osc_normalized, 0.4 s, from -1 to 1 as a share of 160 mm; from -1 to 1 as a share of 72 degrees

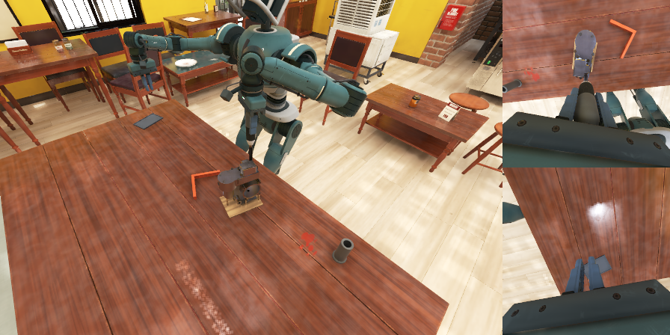R 471 -339 277, 0 1 -100, 100 0 0, 10. L 391 316 345, 2 0 -100, -34 -94 -1, 30. Base. Camera 802 780 766, -48 -53 -70, -75 66 1

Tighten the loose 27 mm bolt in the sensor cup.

[0.000, 0.000, 0.000, 0.000, 0.000, 0.000, 0.82, -0.025, -0.003, -0.009, 0.000, 0.000, 0.000, 0.99, 0.000, 0.000, 0.000]
